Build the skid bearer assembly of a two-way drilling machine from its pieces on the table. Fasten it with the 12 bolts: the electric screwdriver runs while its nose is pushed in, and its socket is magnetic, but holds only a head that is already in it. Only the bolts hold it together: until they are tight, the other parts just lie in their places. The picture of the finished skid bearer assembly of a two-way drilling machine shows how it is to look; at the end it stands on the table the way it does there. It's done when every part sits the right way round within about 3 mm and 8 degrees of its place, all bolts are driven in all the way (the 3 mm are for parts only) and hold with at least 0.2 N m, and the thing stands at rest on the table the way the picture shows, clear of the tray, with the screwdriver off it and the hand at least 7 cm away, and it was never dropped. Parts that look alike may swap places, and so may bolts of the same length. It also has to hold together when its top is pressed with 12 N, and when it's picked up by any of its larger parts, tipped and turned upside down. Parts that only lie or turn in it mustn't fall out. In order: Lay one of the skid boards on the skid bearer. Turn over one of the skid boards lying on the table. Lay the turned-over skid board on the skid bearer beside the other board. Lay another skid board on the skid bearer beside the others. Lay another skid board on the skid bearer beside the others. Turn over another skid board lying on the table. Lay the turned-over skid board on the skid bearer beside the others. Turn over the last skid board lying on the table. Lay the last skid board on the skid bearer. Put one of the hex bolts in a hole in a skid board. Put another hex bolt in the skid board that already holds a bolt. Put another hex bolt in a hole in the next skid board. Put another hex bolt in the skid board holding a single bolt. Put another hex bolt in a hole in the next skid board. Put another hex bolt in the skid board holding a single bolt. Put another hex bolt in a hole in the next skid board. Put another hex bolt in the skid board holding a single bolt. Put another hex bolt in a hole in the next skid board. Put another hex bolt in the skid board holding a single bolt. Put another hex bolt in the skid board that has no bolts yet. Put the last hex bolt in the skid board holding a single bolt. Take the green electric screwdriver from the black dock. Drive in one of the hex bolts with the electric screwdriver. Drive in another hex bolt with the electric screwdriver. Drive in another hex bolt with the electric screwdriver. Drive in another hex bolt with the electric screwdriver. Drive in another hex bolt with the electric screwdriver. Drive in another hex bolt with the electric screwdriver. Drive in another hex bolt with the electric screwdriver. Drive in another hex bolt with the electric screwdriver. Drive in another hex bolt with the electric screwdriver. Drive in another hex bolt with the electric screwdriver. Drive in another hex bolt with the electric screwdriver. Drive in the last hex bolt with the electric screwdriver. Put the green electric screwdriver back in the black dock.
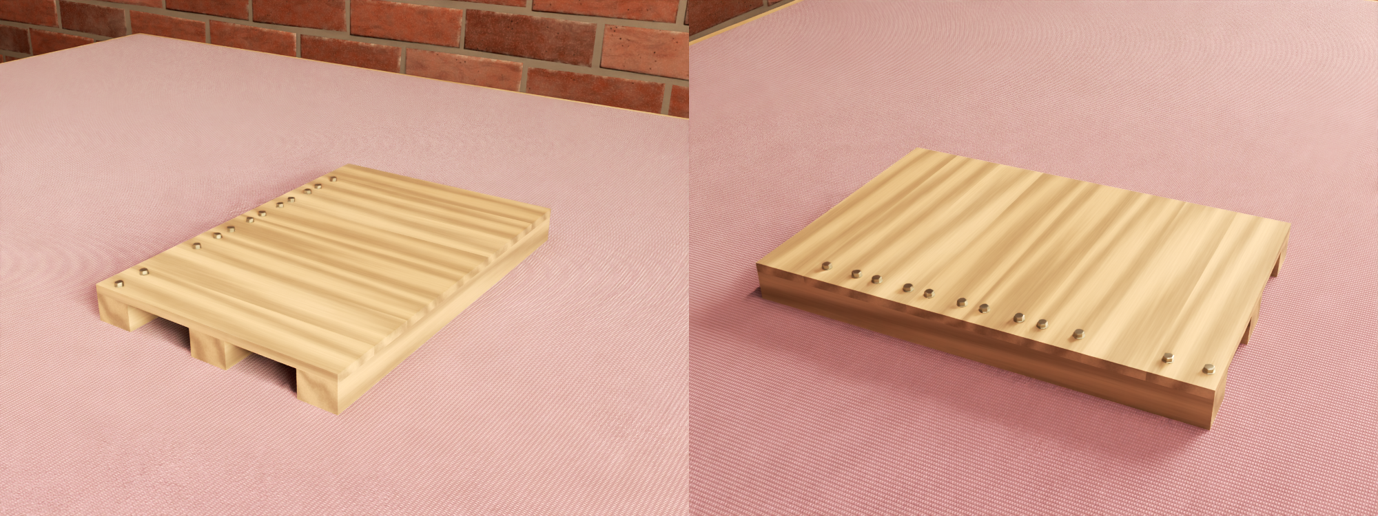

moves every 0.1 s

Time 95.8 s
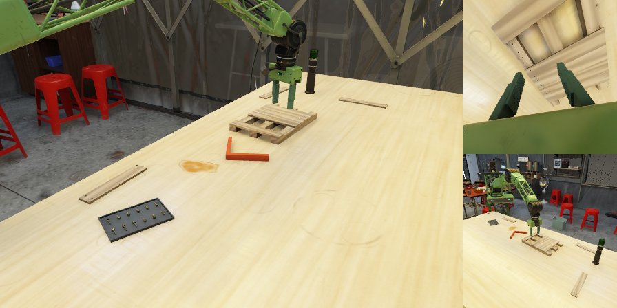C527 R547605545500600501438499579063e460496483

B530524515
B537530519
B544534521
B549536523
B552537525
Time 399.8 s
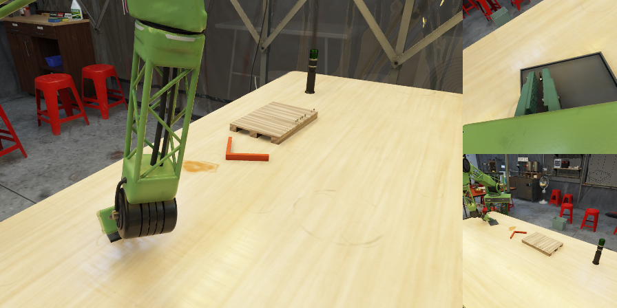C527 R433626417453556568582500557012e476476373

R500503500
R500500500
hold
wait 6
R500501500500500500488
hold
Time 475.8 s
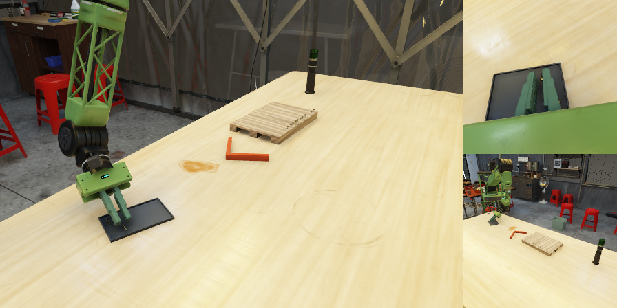C527 R445624402551556434421500439012e431476459

R502503498
R500505500
R499504500
R500504500
R500503500
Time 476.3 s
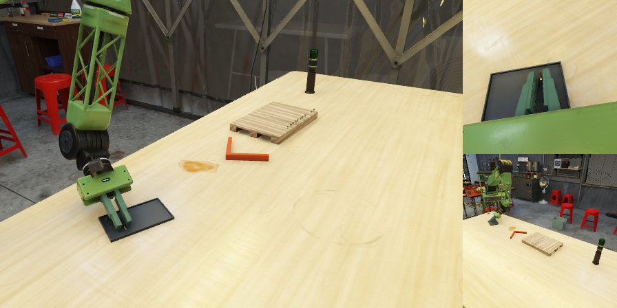C527 R445626402551556434421500439012e432479459

R500504500
R500500500
hold
hold
hold
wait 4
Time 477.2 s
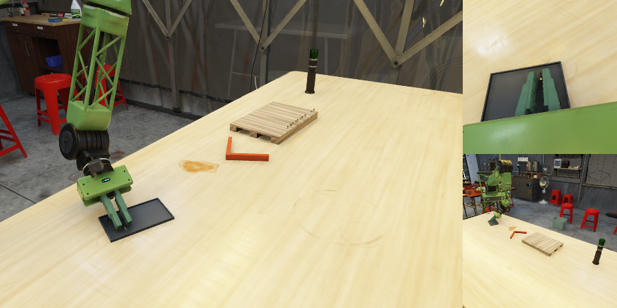C527 R445626402551556434421500439012e433479459

R500501500500500500488
hold
hold
hold
hold
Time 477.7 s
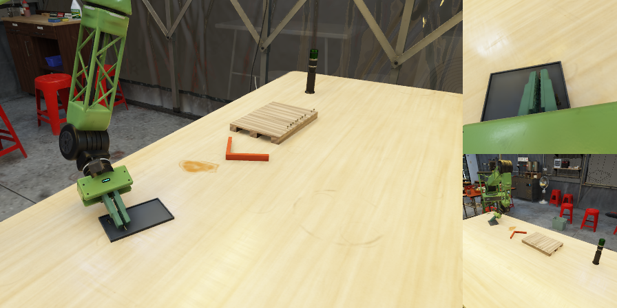C527 R445626402551556434421500439006e433479459

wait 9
R500499500
R501489502
R504478505501501499500
R513474516505506496500
R524478528508510493500
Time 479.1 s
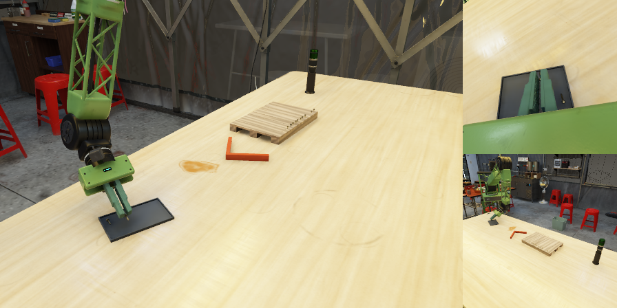C527 R447619405550556434419504442006e428469457

R530481535509512491500
R531483536510513490500
R532485537510513490500
R533487538510513490500
R533492538511513491500
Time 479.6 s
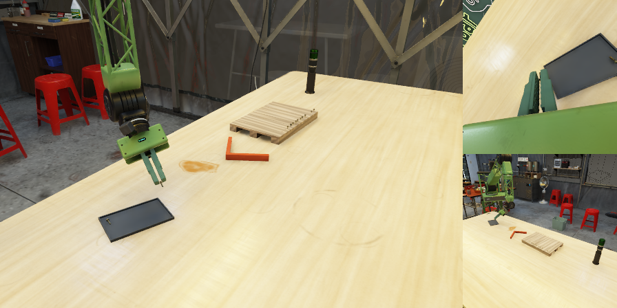C527 R464610424544560433410528466006e422458456

R533496539512513493500
R532499540513513494500
R532501541514513494500
R533502541514513495500
R533503541514513496500
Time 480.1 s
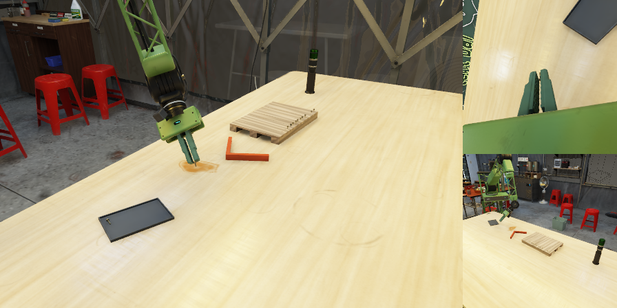C527 R482609445535570438410543498006e422459456

R533503540515512496500
R533503540516511496500
R533503541516511497500
R534503542516511497500
R534503542516511497500
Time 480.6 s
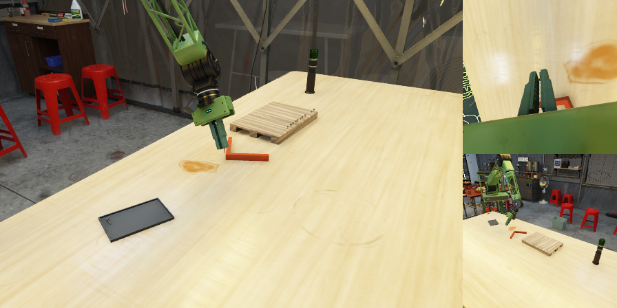C527 R499611467527584453415544530006e426465456

R534502542517511497500
R534503542517510497500
R534503542517509497500
R534504543517509498500
R534502544517509498500
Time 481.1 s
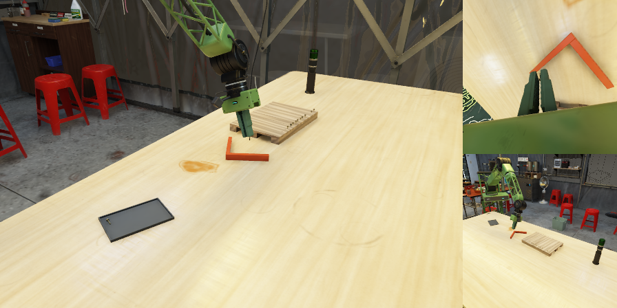C527 R518612490524594474426535558006e432475457

R535501543518508497500
R535500543518508497500
R535499543518508497500
R535499544518507497500
R534498542518506497500
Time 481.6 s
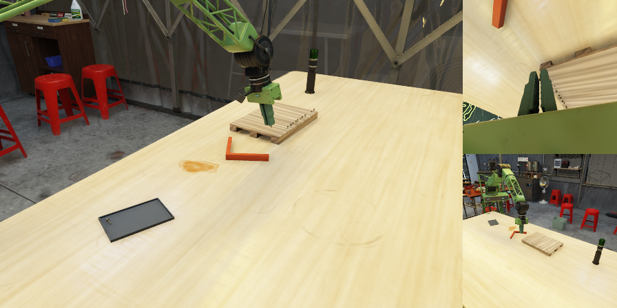C527 R536612514527596501438516576006e439489458

R533498540517506497500
R528502534515506497500
R522507527512504498500
R513513515507502499500
R505518504
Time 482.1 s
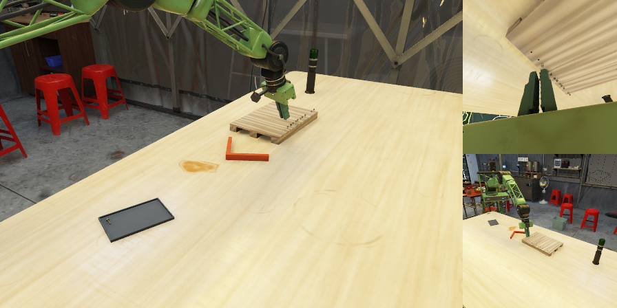C527 R549613530531593520445500583006e444503459

R501513499
hold
hold
hold
hold
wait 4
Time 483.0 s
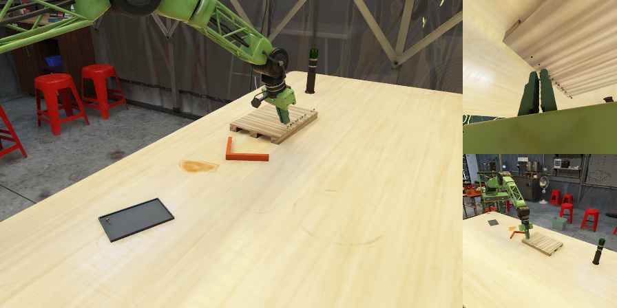C527 R550617530531593521445500584006e444505459

R499502500
R499503500
R499504500
R499504500
R498505500
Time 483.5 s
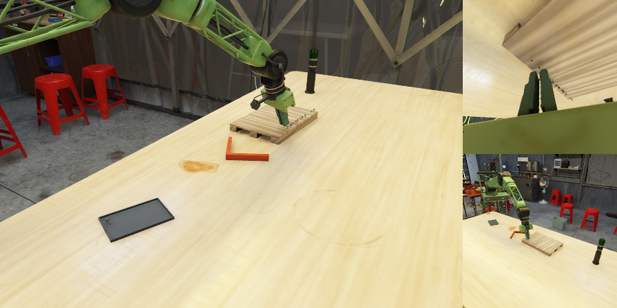C527 R549619530531593521445500584006e444506459

R498505499
R499505499
R500505500
R500504500
R500502500
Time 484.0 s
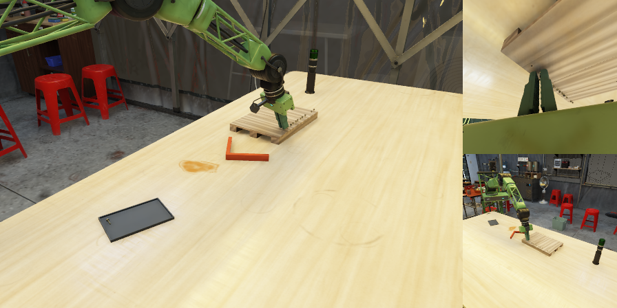C527 R549621530531593521445500584006e445507459

hold
R500501500
R501501500
hold
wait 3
R500501500
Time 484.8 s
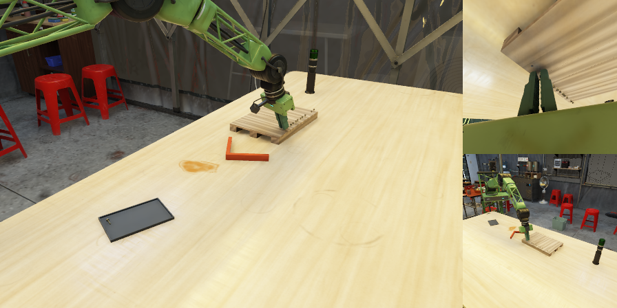C527 R549622530531593521445500584006e445508459

hold
R500501500
R500501500
R500502500
hold
R500502500
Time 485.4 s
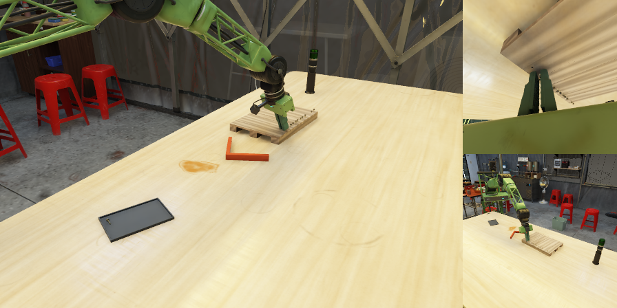C527 R549622530531593521445500584006e445508459

R500502500
R500504500
R500504500
hold
R500504500
